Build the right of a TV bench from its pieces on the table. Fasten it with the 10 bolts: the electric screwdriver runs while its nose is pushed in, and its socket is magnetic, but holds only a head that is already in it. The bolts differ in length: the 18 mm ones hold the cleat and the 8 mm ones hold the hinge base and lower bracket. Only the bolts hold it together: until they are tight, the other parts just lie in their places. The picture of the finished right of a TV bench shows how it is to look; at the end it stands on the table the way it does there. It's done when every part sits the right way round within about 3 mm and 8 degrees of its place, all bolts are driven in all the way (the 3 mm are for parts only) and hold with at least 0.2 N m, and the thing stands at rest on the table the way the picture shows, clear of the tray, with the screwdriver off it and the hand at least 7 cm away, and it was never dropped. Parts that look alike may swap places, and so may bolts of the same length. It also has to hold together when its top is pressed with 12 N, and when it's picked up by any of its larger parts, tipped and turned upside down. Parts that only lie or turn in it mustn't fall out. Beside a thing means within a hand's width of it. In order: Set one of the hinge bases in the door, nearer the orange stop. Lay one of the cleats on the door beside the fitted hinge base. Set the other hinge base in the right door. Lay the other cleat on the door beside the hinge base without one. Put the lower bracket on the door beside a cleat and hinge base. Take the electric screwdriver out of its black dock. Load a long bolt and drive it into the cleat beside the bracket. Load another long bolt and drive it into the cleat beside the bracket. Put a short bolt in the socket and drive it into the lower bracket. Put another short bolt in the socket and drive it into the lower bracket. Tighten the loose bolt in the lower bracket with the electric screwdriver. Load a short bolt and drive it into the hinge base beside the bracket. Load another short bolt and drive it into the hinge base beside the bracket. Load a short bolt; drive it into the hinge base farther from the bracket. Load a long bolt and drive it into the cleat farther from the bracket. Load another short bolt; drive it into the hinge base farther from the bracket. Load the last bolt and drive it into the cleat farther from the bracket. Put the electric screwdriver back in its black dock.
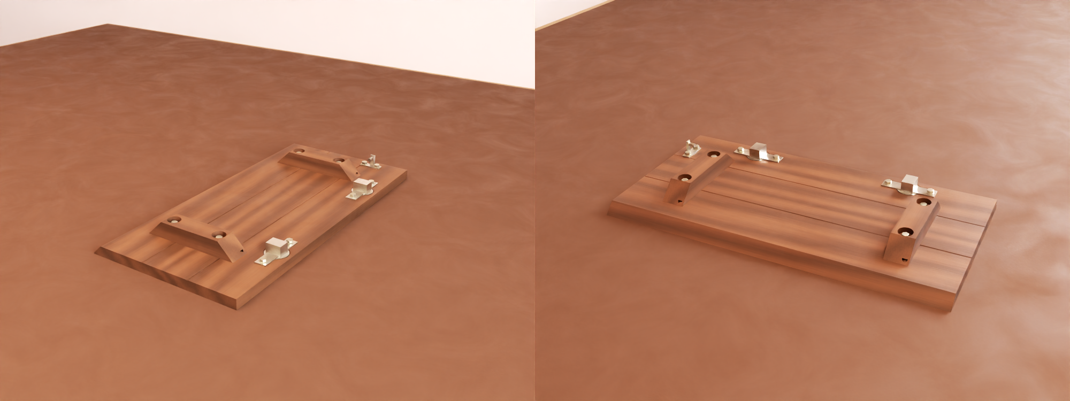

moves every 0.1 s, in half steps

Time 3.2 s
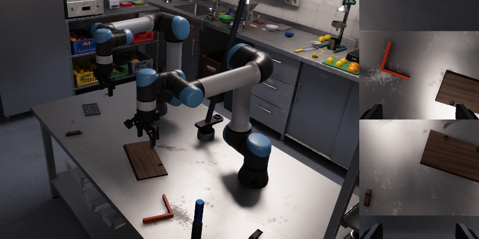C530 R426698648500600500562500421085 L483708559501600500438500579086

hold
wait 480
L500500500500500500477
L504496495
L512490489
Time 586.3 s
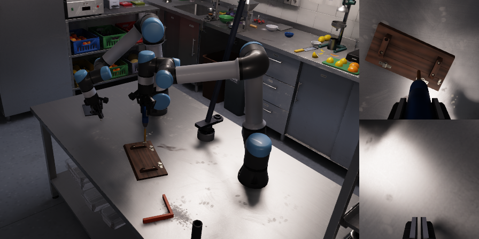C530 R404773719534593512479520404000 L475719643499600499430500572033

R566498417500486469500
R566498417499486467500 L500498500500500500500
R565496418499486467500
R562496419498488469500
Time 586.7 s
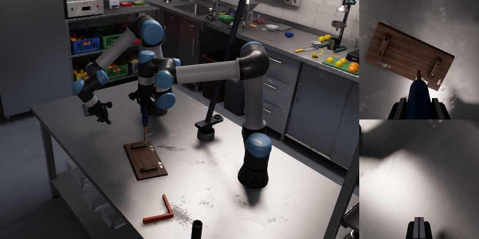C530 R417773703550585517494524403000 L475719643499600500430499571033

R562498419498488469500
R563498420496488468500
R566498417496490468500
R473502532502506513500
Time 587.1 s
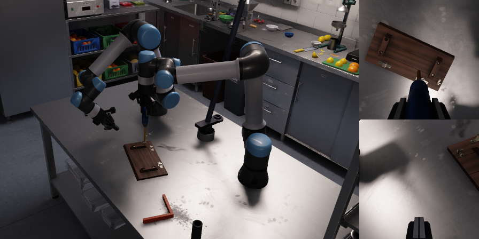C530 R433772684567570523510522403000 L475719643499600500430500571033

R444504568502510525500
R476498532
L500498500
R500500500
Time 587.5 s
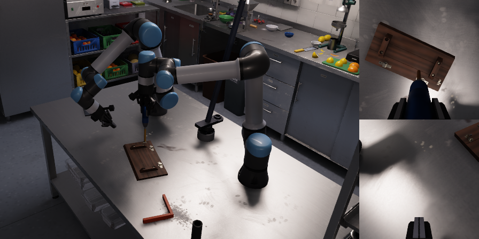C530 R426772692560577521504524403000 L475719642499600500430499571033

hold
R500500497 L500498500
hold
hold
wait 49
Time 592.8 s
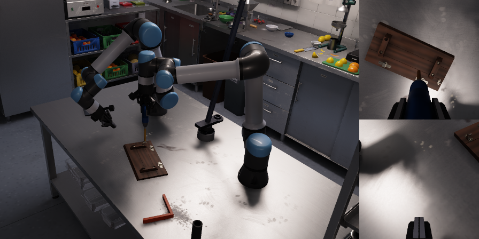C530 R426772692560577521503524403000 L475719643499600500430499571033

R499500502497498500514
R496500505493492502509
R491500511486482504500
R486500520476472503500
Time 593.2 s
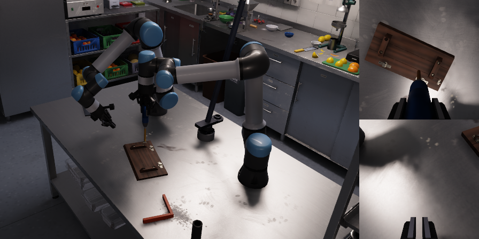C530 R424772694557580520512516402008 L475719642499600500430499571033

R481500528466460505500
R474498533460446510500
R470498538458438512500
R472498539460436513500
